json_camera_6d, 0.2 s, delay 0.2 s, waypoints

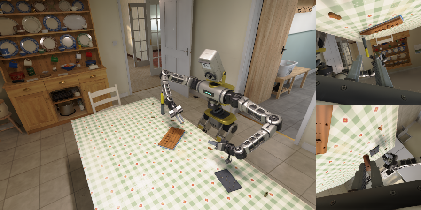R 190 132 1348, 48 81 -34, 87 -50 5, 11. L 371 256 1175, -51 -11 85, -83 -17 -52, 29. Base. Camera 936, -5 -88 -47
{"right": {"position": [0.190, 0.132, 1.348], "rotation": [0.133, 0.321, 0.938, 0.867, -0.497, 0.047], "gripper": 0.011}, "left": {"position": [0.371, 0.256, 1.175], "rotation": [-0.205, 0.979, 0.001, -0.834, -0.175, -0.523], "gripper": 0.029}, "base": [0.000, 0.000, 0.000]}

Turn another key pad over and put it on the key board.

{"right": {"position": [0.185, 0.137, 1.360], "rotation": [-0.221, 0.399, 0.890, 0.863, -0.346, 0.369], "gripper": 0.000}, "left": {"position": [0.403, 0.286, 1.143], "rotation": [0.149, 0.989, 0.005, -0.872, 0.134, -0.470], "gripper": 0.029}, "base": [0.000, 0.000, 0.000]}
